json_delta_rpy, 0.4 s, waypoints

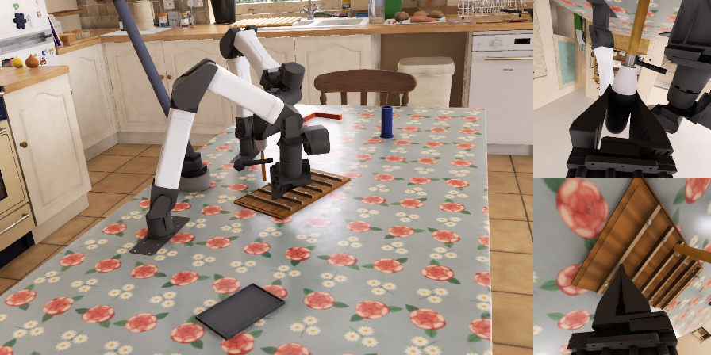R 292 -94 791, -17 33 -93, -43 82 37, 0. L 238 -30 941, -26 -95 -16, 96 -27 2, 36. Camera 767 -1321 1389, -34 86 -38, 94 34 -7

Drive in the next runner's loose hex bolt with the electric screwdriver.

{"right": {"position": {"x": 0.0, "y": 0.0, "z": 0.2}, "rotation": {"roll": -0.3, "pitch": 0.2, "yaw": 0.0}}, "left": {"position": {"x": 10.4, "y": 19.6, "z": 6.7}, "rotation": {"roll": 0.0, "pitch": -0.1, "yaw": 0.0}, "grip": 0.35}}
